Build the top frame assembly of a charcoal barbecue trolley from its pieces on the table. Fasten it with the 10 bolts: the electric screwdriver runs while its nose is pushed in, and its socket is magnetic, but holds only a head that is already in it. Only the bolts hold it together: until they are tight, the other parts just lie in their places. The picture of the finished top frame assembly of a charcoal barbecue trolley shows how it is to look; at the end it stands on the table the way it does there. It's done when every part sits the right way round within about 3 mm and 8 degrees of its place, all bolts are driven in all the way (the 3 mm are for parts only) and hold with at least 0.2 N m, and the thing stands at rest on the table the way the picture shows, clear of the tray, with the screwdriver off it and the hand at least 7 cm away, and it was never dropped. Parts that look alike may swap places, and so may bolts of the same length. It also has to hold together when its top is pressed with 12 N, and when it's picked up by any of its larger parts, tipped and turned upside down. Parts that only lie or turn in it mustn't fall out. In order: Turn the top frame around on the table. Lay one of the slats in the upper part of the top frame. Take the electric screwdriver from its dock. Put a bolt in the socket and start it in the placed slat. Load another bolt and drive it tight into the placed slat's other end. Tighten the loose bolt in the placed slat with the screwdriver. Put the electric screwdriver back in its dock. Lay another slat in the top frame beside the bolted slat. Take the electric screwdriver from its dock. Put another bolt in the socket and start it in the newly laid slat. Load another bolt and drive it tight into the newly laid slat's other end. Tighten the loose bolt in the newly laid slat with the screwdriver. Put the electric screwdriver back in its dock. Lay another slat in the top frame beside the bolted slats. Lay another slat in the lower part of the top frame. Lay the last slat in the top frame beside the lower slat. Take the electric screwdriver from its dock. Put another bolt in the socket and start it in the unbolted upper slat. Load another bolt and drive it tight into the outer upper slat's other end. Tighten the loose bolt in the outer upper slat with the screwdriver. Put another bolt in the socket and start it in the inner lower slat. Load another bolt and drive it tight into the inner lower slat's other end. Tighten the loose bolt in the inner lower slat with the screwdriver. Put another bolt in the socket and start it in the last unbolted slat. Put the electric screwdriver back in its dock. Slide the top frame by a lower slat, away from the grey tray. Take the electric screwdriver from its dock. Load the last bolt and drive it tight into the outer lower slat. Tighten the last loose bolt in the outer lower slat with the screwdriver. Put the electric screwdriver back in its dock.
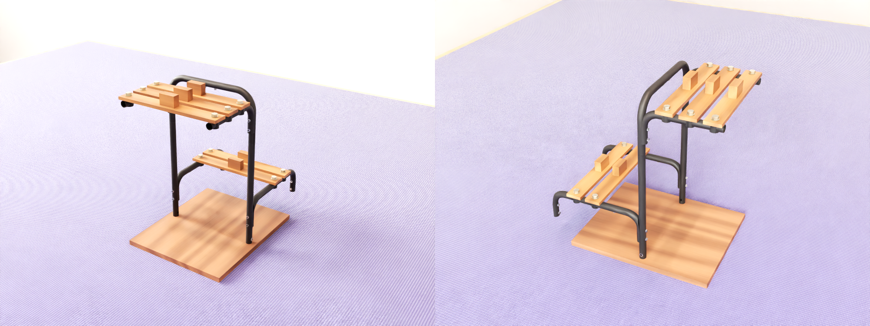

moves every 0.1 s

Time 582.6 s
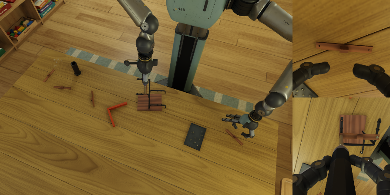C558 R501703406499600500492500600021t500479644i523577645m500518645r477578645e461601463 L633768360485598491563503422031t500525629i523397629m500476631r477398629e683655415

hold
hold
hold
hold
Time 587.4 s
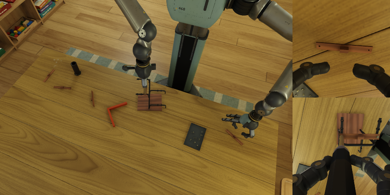C558 R500706403503600507492493599021t500480644i523577645m500519645r477578645e464603459 L633768360485598491563503422031t500525629i523397629m500476631r477398629e683655415

hold
hold
hold
hold
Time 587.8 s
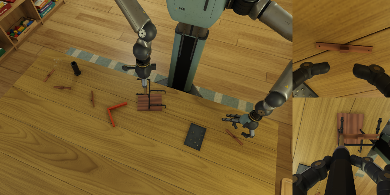C558 R500706403503600507492493599021t500480644i523577645m500519645r477578645e464603459 L633768360485598491563503422031t500525629i523397629m500476631r477398629e683655415

hold
hold
hold
hold
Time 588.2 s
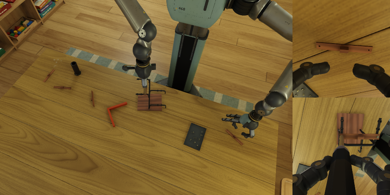C558 R500706403503600507492493599021t500480644i523577645m500519645r477578645e464603459 L633768360485598491563503422031t500525629i523397629m500476631r477398629e683655415

hold
hold
hold
hold
